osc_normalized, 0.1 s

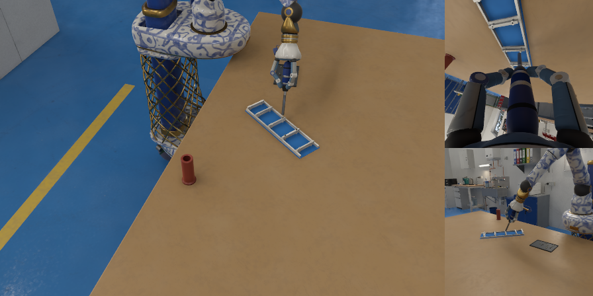R 471 -302 137, 12 -49 -86, 98 21 1, 20, tips 0 -18 145, 19 12 145, -12 7 146. Base. Camera 669 -1548 1056, -24 67 -71, 94 33 -1

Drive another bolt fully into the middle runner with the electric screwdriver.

[0.000, 0.000, 0.000, 0.000, 0.000, 0.000, 0.75, 0.000, 0.000, 0.000, 0.000, 0.000, 0.000, 0.000, 0.000, 0.000, 0.000, 0.000, 0.000]
